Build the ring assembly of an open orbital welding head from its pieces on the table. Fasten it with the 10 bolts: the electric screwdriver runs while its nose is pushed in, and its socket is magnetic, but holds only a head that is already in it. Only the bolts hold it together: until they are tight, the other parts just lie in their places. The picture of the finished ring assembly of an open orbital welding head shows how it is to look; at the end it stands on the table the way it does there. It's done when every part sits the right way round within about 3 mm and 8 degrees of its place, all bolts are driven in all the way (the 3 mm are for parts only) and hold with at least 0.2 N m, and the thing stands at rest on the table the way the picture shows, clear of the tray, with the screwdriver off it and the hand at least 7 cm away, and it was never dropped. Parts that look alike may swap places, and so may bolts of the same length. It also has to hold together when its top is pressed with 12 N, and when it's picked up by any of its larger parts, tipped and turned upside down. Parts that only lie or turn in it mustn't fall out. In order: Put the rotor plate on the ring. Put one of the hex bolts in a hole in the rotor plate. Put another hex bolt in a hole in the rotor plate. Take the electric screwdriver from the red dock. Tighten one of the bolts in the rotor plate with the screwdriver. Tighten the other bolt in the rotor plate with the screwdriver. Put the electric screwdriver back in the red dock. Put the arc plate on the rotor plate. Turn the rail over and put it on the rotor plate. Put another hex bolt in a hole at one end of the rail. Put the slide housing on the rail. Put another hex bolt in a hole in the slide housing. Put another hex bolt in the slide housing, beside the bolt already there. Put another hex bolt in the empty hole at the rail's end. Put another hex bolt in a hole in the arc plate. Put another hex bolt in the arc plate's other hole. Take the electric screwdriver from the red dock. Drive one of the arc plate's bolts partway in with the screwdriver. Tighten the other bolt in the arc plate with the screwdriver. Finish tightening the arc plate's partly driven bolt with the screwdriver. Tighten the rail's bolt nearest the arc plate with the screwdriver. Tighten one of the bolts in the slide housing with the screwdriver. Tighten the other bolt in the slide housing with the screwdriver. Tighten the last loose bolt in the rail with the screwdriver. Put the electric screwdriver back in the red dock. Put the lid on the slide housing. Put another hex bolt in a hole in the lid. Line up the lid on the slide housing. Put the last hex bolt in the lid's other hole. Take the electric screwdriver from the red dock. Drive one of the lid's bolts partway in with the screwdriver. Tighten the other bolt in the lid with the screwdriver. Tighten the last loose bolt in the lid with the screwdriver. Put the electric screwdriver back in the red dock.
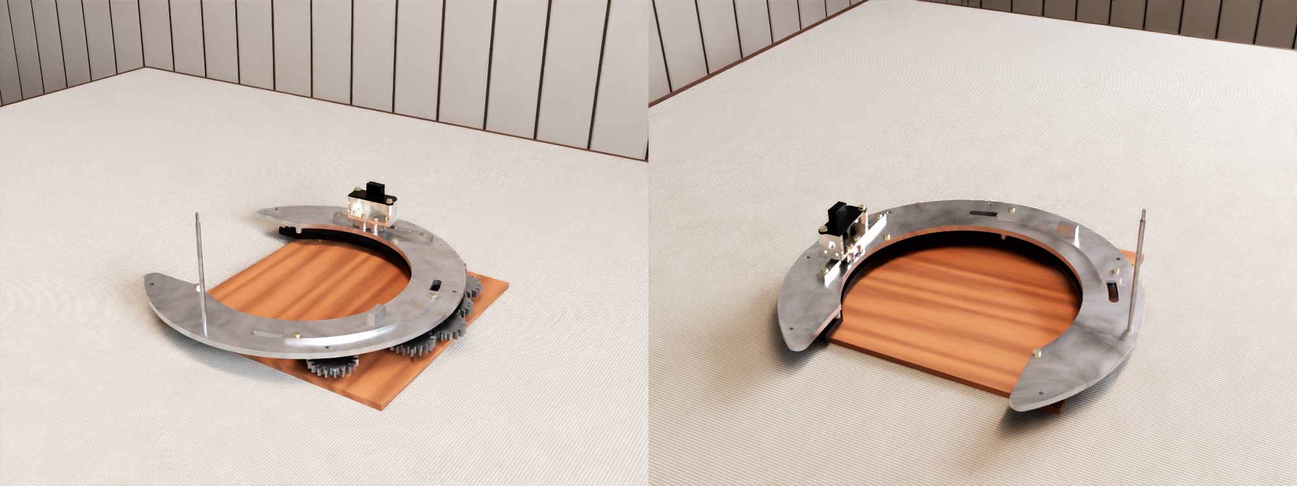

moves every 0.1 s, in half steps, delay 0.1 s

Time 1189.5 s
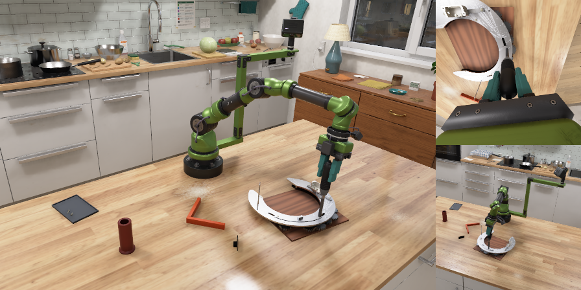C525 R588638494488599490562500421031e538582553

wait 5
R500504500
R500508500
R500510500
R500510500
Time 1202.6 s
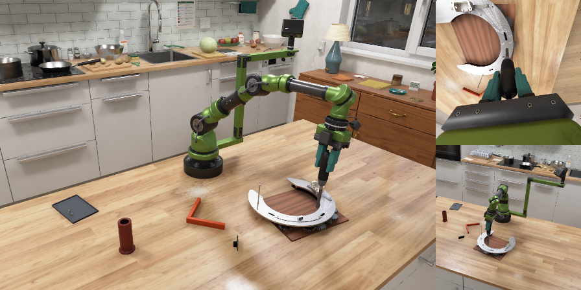C525 R584628494488599490563500423031e535579554

R426488498500486500500
R420496498500486500500
R422500498500486500500
R428506496500486500500
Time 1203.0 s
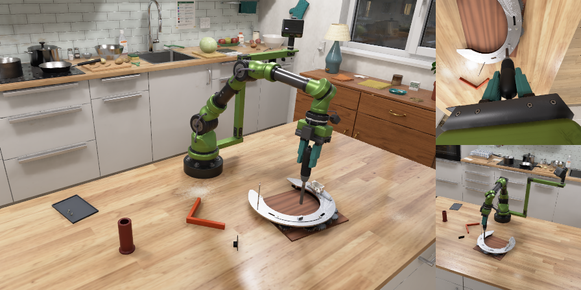C525 R568625493489599489571500430031e524568559

R440514495500488500500
R454522496502492500500
R468526498
R482528499500498500500
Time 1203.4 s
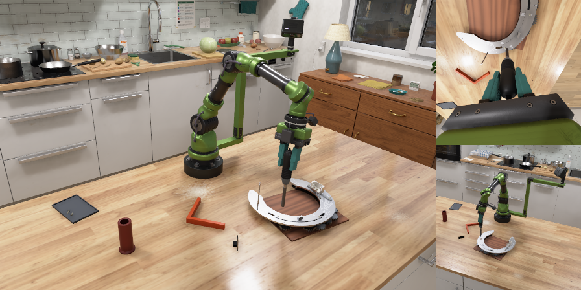C525 R555629493491599488577500436031e515562563

R494524500
R500516500
R502508500
hold
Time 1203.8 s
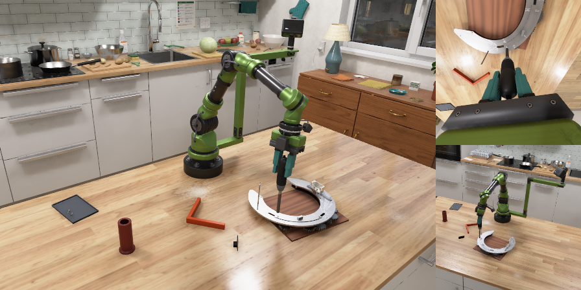C525 R552634492491599488578500437031e515562563

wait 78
R500500500
hold
R500502500
R500506500
